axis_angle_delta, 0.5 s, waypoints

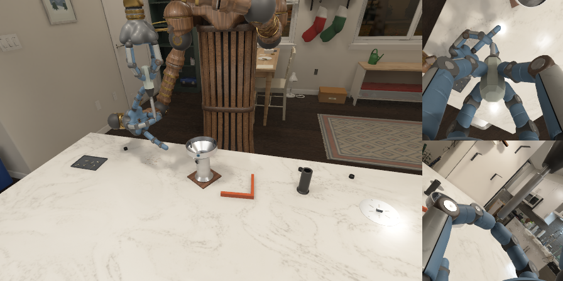R 620 -207 1028, 34 91 23, 94 -35 0, 0, tips 0 -9 162, 131 0 169, 0 10 162, -131 0 168. L 619 -210 1215, 1 0 -100, 23 97 0, 27, tips 0 23 177, 23 1 178, 0 -24 178, -23 1 178. Base. Camera 1384 189 1434, -83 -18 -53, -19 98 -5

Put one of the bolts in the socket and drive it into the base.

right position: 0.0 0.0 0.0; gripper: 0.9; thumb: 0.0 -0.5 0.1; index: 1.3 0.0 -1.0; middle: 0.0 0.3 0.0; ring: -1.2 0.0 -0.9
left position: 0.0 0.0 0.7; gripper: 1.2; thumb: -0.2 -2.3 -1.4; index: -2.5 0.3 -1.4; middle: -0.3 3.1 -2.1; ring: 3.1 0.0 -2.0
base: 0.0 0.0 0.0
